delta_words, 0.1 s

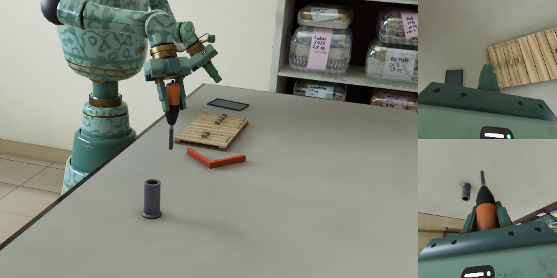R -64 406 1340, 24 89 -39, 86 -1 52, 37. L 61 485 1967, 63 76 -12, -58 37 -72, 0. Base. Camera 643, 2 34 94, 100 -6 0

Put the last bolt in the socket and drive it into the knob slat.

R left 3 up 1 near 7 tipnear 1 cw 2 close 37 L right 0 tipaway 0 open 1
